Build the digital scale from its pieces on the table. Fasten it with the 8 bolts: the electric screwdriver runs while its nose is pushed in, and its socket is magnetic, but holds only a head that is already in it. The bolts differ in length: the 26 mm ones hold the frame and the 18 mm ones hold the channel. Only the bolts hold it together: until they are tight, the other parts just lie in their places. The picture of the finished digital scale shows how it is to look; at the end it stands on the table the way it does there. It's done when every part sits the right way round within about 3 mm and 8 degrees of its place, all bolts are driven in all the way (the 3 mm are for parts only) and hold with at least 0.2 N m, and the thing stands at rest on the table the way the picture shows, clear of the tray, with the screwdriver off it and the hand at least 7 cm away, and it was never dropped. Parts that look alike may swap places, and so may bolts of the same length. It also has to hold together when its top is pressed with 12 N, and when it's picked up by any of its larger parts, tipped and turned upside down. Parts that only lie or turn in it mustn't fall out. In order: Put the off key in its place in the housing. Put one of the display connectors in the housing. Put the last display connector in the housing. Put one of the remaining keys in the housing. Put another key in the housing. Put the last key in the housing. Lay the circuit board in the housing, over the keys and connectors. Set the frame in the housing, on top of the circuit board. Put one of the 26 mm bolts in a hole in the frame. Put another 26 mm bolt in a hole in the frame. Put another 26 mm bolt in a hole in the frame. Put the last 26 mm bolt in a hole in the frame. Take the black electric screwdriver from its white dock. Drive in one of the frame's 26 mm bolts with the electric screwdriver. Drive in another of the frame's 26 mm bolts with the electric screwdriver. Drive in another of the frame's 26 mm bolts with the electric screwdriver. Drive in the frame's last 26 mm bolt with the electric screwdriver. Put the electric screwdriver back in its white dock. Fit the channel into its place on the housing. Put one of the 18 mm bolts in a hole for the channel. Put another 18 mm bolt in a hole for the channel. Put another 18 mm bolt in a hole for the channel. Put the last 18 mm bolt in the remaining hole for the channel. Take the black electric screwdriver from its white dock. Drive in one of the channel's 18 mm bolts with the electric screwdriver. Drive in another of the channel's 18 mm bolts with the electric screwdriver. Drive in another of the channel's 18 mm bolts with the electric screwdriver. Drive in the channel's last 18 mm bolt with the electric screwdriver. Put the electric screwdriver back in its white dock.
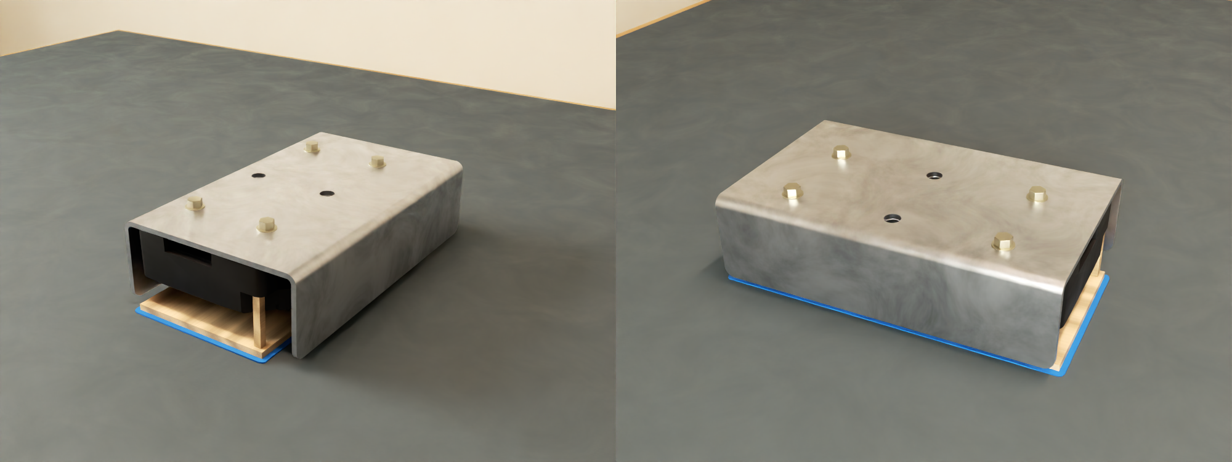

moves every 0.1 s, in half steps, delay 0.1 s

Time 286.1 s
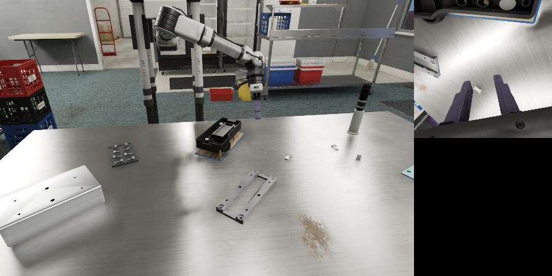C528 R555604479505589454520544587033e470515496

B512546500
B512547500
B513547500
B514546500
B513546500
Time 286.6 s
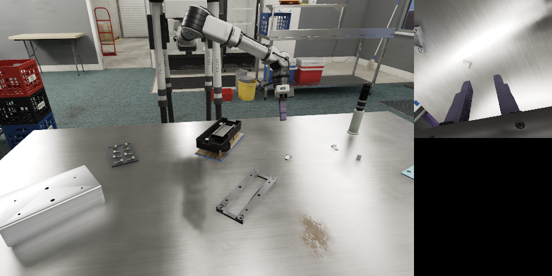C528 R580604475505589454520544587033e495515492

B513545500
B512544500
B512543499
B511542499
B511539500
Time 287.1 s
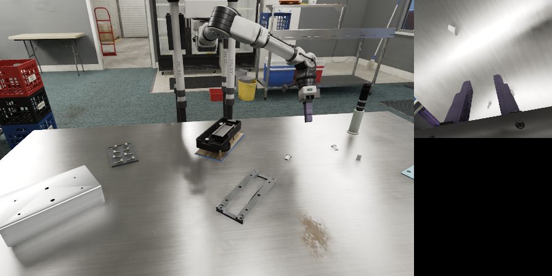C528 R603604471505589454521544587033e518515488

B511537500
B510534500
B509532500
B508528500
B507525500
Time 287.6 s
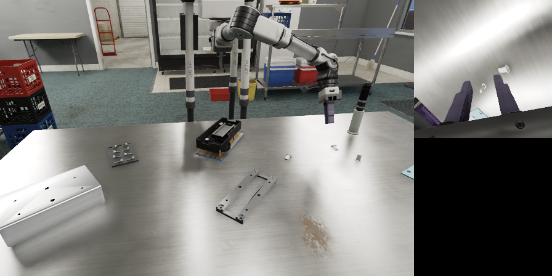C528 R621604468505589454520544587033e536515485

B506521500
B505518500
B504514500
B503511500
B501506500
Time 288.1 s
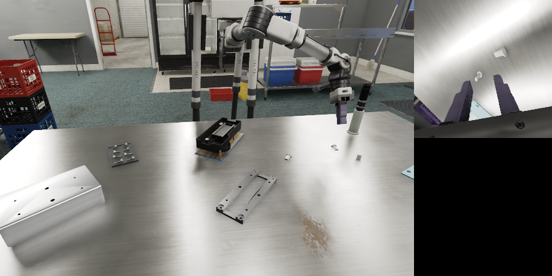C528 R630604466505589454520544587033e545515484

hold
hold
hold
hold
hold
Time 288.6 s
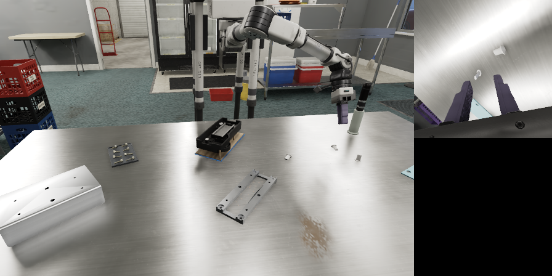C528 R630604467505589454521544587033e545515484

hold
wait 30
R500496500499496503500
R500482500493476513500
R499472503485456523500e496492502
R496474502478444532500e498498501
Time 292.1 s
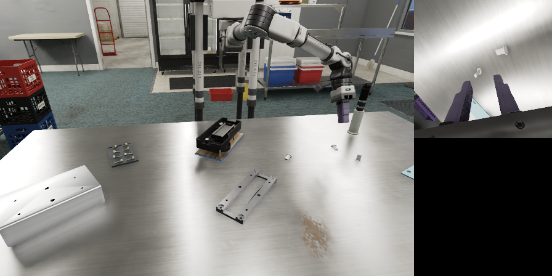C528 R630601467506587450502549587033e545514485

R496484500476440537500e498508496
R496492500476440540500
R496500500476442542500e507502501
R496508500476442544500e513506502
R494518501477444546500
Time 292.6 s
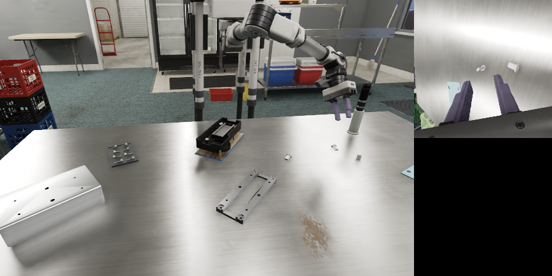C528 R629599467507577436442555560033e547515485

R498536501476446549500e526522498
R500552500475446551500
R500564500475448551500
R500562500476450553500e546534506
R498562501478456552500e542546503
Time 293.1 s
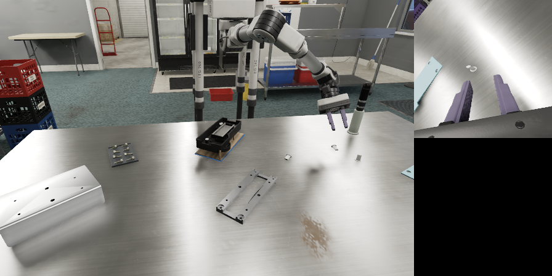C528 R629612467508565424404526512033e556521485

R498560501479462547500e535552502
R498552501484474533500e520552499
R498544501492484520500
R500522500497494508500
R500506500
